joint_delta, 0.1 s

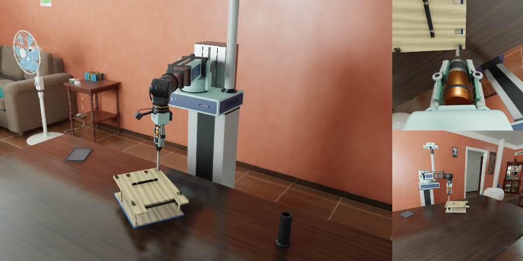R joints -22 92 83 83 -3 -94 -129, 628 222 220, 0 -6 -100, -48 -87 5, 34. Torso joints 690. Base. Camera 1729 1131 792, -78 -52 -35, -56 83 3

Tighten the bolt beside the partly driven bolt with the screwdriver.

R500497500500500500501466
